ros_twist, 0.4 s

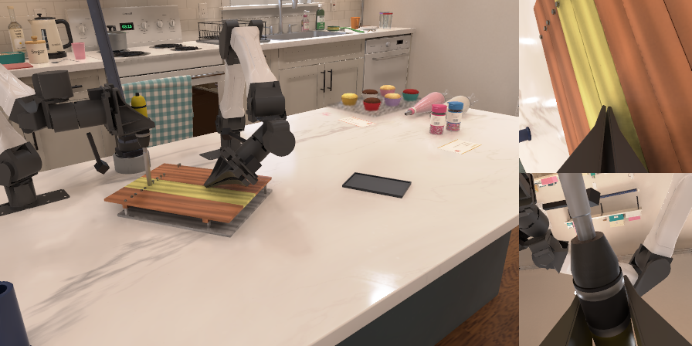R 245 -40 949, 17 98 3, -98 17 0, 32. L 353 45 814, -20 -76 -62, 16 60 -79, 2. Camera 1176 -420 1209, -75 55 -37, 60 80 -3

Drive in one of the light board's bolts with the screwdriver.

right_twist: {linear: {x: -0.002, y: 0.003, z: 0.002}, angular: {x: -0.02, y: -0.02, z: 0.00}}
right_gripper: {position: 0.022}
left_twist: {linear: {x: 0.000, y: 0.000, z: 0.000}, angular: {x: 0.00, y: 0.00, z: 0.00}}
left_gripper: {position: 0.002}
